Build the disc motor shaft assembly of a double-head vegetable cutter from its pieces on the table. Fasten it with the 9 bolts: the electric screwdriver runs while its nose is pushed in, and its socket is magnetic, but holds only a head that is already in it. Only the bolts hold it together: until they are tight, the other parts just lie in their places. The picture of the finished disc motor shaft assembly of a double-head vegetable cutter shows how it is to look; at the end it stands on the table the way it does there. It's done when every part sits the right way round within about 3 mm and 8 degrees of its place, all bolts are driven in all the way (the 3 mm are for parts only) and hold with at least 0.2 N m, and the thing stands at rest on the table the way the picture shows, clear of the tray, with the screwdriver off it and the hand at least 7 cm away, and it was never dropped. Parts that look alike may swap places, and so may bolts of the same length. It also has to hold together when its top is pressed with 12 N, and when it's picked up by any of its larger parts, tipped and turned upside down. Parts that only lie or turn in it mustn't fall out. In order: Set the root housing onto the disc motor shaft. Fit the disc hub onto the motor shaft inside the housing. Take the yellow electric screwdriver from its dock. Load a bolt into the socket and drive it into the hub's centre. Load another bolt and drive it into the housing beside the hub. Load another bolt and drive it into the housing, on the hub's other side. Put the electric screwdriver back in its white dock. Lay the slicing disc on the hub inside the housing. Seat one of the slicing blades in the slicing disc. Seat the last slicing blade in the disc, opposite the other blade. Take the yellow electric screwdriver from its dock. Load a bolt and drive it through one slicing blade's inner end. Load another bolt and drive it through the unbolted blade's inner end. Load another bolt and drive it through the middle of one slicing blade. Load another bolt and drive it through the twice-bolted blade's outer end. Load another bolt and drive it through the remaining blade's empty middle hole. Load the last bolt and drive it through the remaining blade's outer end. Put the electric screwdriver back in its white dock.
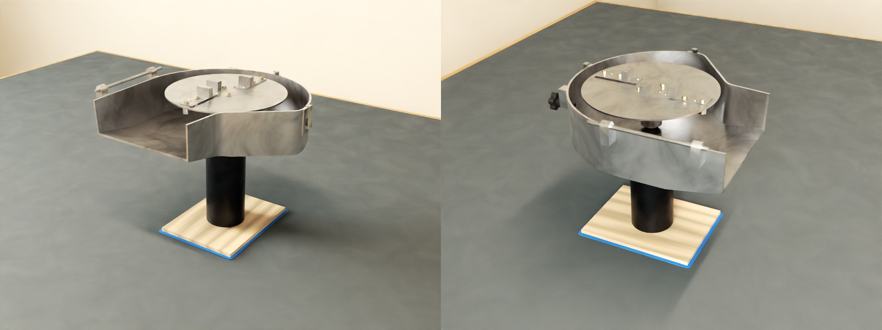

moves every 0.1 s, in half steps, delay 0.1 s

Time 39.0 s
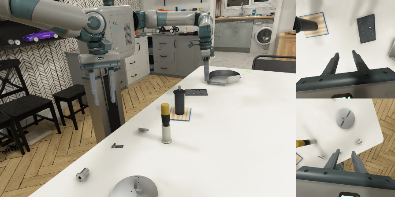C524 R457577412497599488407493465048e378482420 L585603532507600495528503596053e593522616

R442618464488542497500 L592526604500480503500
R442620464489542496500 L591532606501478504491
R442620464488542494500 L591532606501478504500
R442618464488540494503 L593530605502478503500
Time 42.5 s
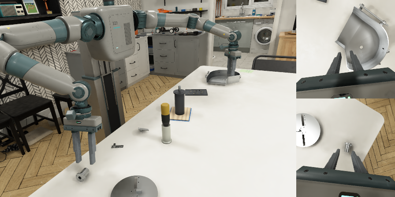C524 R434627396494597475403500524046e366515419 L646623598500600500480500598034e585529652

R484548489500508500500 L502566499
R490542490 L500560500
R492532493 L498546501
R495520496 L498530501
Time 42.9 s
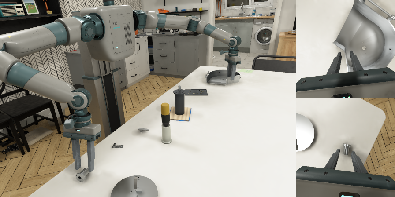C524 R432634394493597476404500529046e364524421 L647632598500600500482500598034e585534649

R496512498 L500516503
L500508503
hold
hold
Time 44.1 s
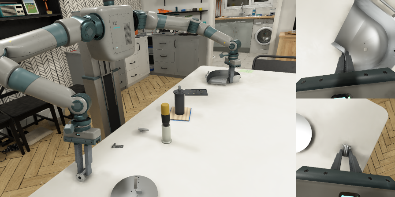C524 R432637394493597475404500529024e364528422 L647637598500600502482498598003e586536647

hold
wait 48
L500494500
L500484500
L499470498
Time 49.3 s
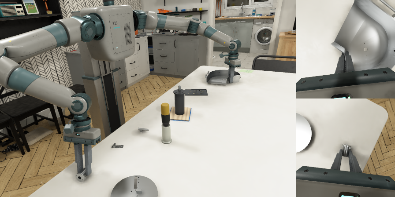C524 R431637394493597475404500529024e364528422 L647637598500600502482498598003e586536647

L498456497
L484442489500498500500
L466434466e504466502
R497500500 L448432444503496500500
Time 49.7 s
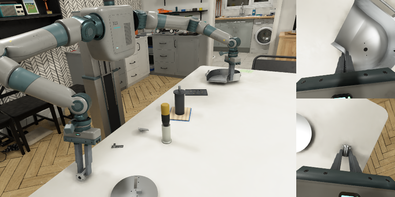C524 R431637394493597476404500529024e364528422 L646632598501600499482501598003e585534650

L435436429
L430440422504496502500
L427442417
L426442416502496503500
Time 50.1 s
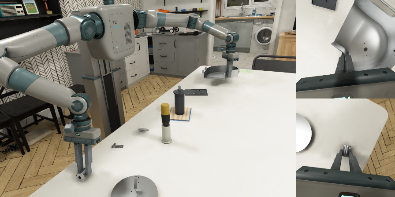C524 R431637394493597476404500529024e363529422 L637622587501600499480501598003e585529651

L426444416e516480462
L426446416504496502500
L424448414504496502500
L424450414
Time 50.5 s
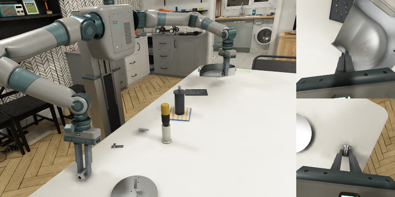C524 R431637394493597476404500529024e363529422 L626614574501600499478501597003e587525647

L424450414502496503500
L423452413e519482435
L424452414504496502500
L424452414
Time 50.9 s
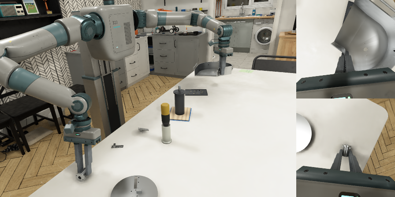C524 R431637394493597476404500529024e364529422 L614606559500600500475500597003e589523640

L424454414504496502500
L423456413
L423458413502496503500e512482413
L423458413
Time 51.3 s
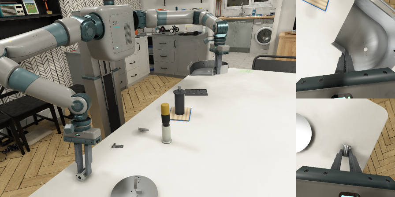C524 R431637394493597476404500529024e364528422 L602599545500600501472499596003e592521628

L424458414503496500500
L423462415
L422462414503496500500
L420464412e495482395
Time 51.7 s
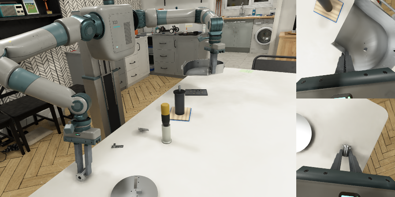C524 R431637394493597476404500529024e363529422 L590594530500600501470499595003e593518614

L421466409502496503500
L422468411
L422472411504496502500
L422476411
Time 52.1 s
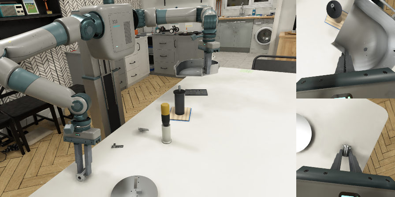C524 R431637394493597476404500529024e363529422 L577589515499600502468498595003e592515598

L421480409503496500500e471488386
L419484411501496502500
L419488411501496502500
L419492411502496503500
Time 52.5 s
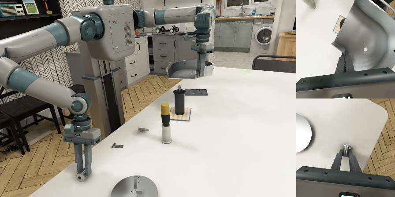C524 R431637394493597475404500529024e364528422 L565586500500600502466498594003e588514580

L420502412
L426514420504496502500
L436524433
L455530454
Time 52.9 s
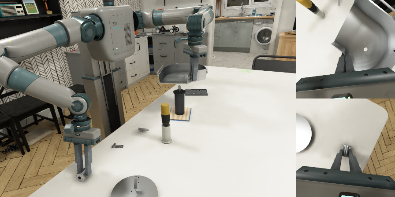C524 R431637394493597476404500529024e364528421 L552587485499600503464497593003e582514564

L473528475
L490520493
L496510501
L500502503501500502500
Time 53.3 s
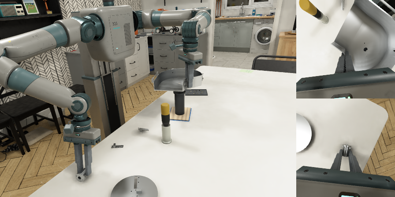C524 R431637394493597475404500529024e364528421 L546592479499600503463497593003e578517556

hold
L498494504504500502500
L498494504
hold
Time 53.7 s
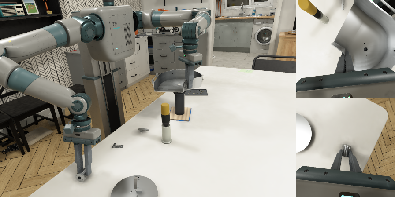C524 R431637394493597475404500529024e364528421 L546593479499600503463497593003e578518556

hold
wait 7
L498494504500500500500
L499494506499500498500
L499494506498500497500
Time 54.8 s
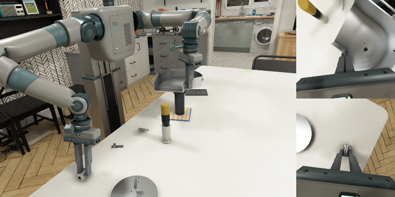C524 R431637394493597475404500529024e364528421 L546593479499600503463496593003e577518556

L499496506500500500500
hold
hold
hold
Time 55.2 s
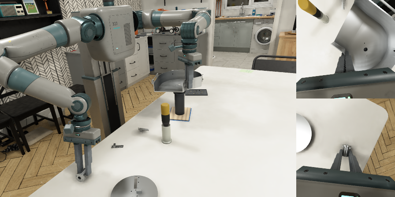C524 R431637394493597475404500529024e364528421 L546593479500600501463499593003e578518557

hold
hold
hold
L498494504
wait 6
L498494504500500500500
L498496504
L500498503
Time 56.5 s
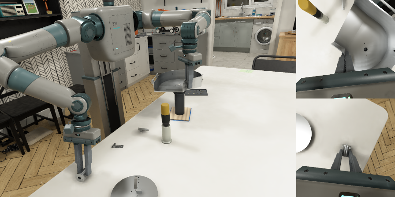C524 R431637394493597475404500529024e364528421 L546593479500600501463499593003e578518557

L501500504503500500500
hold
L496498505
hold
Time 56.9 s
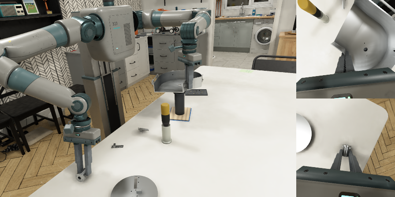C524 R431637394493597475404500529024e364528421 L547593479501600501463500593003e578518557

L495496504
L496496501
L498496501
L501496502
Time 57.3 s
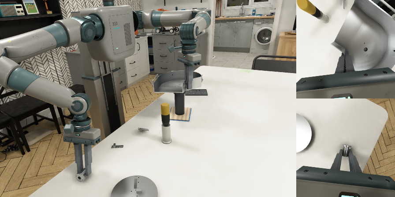C524 R431637394493597475404500529024e364528421 L546594479501600501463500593003e578518557

L502496503
L500498507
hold
L496498505
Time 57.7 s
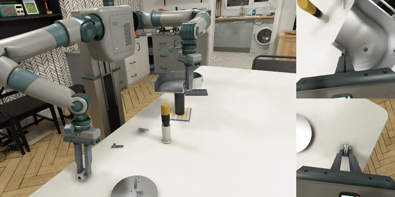C524 R431637394493597475404500529024e364528421 L547594479501600501463500593003e578518557

hold
L497500502
hold
hold
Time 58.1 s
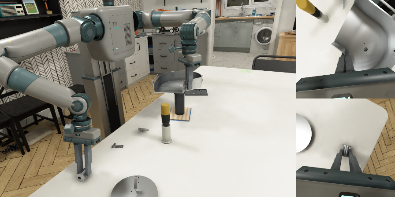C524 R431637394493597475404500529024e364528421 L546594479501600501463499593003e578518557

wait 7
L500496503
L498496501
L500496500
hold
L501496502
L501496504
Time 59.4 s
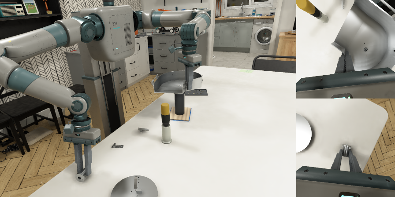C524 R431637394493597475404500529024e364528421 L546594479501600502463499593003e578519557

L499496506
L496496505
L495496504
L496498501
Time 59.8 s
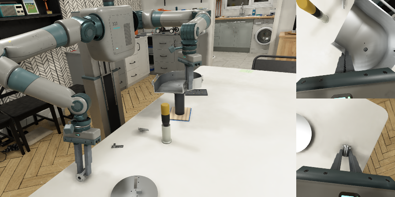C524 R431637394493597475404500529024e364528421 L546594479501600501462499593003e578519557

L497498500
L500496500
L502496503
hold
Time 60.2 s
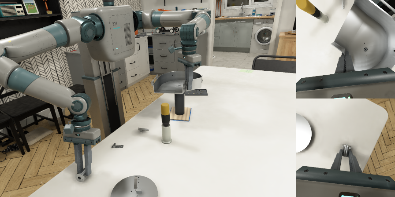C524 R431637394493597475404500529024e364528421 L546594479501600502463499593003e578519557

L499496506
hold
L495496504
L497496502
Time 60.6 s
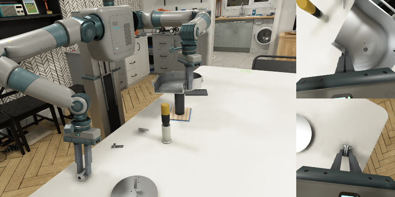C524 R431637394493597475404500529024e364528421 L546594479501600501462500593003e578519557

L498494501
hold
L500496503
hold
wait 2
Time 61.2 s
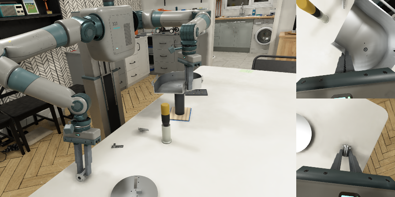C524 R431637394493597475404500529024e364528421 L546595479501600501463499593003e578519557

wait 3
L500496503
L500506503504500502500
L501518502505500504500
L501526502
L501524502
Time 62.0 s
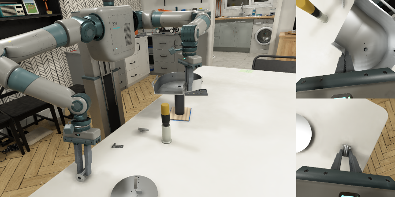C524 R431637394493597475404500529024e364528421 L546597479500600503463498593003e578520556

L501520502
L501514502
L501510502
L501506502
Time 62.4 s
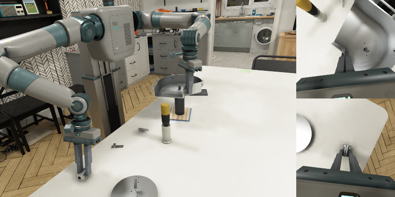C524 R431637394493597475404500529024e364528421 L546600479500600503462497593003e577522556

L500504500
L500504500
L498502501
L500502503
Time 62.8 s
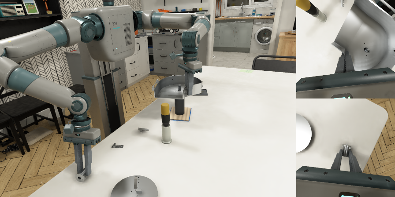C524 R431637394493597475404500529024e364528421 L546602479500600504463497593003e577523556

L498500504
hold
L498496507
hold
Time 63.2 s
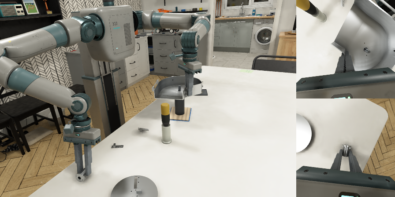C524 R431637394493597475404500529024e364528421 L546602479500600503463497593003e577524556

hold
L498496507500500500500
Le501494502
L498496504499500498500
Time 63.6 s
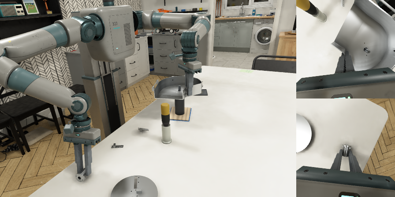C524 R431637394493597475404500529024e364528421 L546602479500600502463498593003e577524556

L498496504499500498500
L498494504499500498500
L498496504499500498500
hold
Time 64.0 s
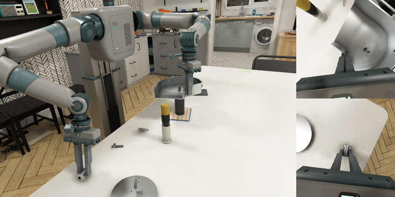C524 R431637394493597475404500529024e364528421 L546602479501600501463500593003e578523557

hold
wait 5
L500500503497500500523
hold
hold
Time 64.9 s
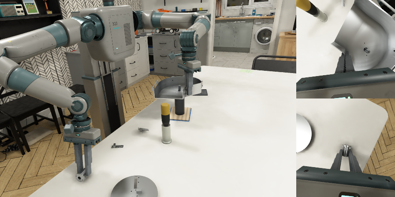C524 R431637394493597475404500529024e364528421 L546602479501600500463501593017e578523557

hold
L498496501
L497486502
L498472504
L498454504
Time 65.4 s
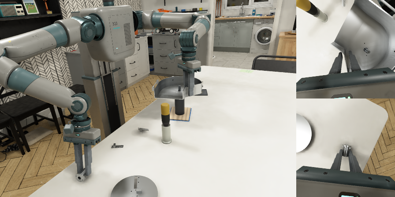C524 R431637394493597475404500529024e364528421 L546602479501600499462501593026e578523558

L500438503
L500426503
L499426506
L499444506
